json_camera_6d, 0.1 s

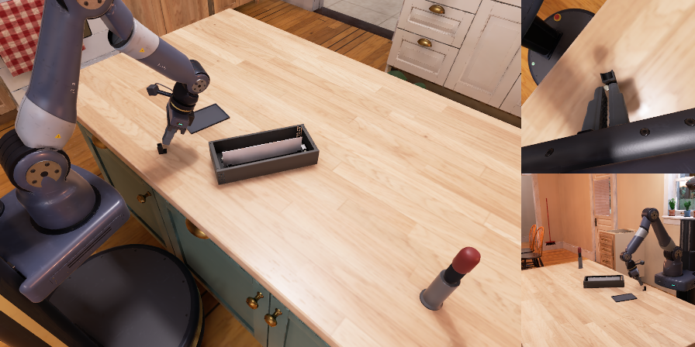R -280 -103 1039, -47 67 57, -22 -72 66, 6. Base. Camera 748, 0 -68 -74
{"arm": {"position": [-0.280, -0.103, 1.039], "rotation": [-0.856, -0.180, -0.485, -0.222, -0.719, 0.659], "gripper": 0.006}, "base": [0.000, 0.000, 0.000]}

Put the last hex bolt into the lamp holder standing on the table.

{"arm": {"position": [-0.280, -0.102, 1.040], "rotation": [-0.852, -0.187, -0.490, -0.222, -0.717, 0.660], "gripper": 0.006}, "base": [0.000, 0.000, 0.000]}
